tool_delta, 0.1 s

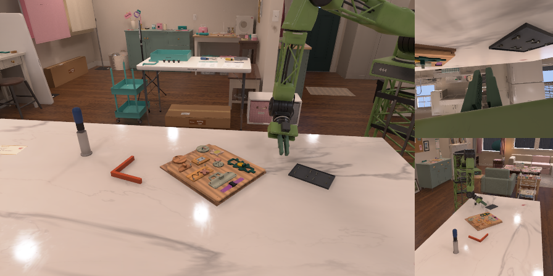R 298 530 891, -9 49 -87, 99 14 -2, 10. Base. Camera 593, 0 45 89, 100 0 0

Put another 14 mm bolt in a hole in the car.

R500544496517501524500 B500500500
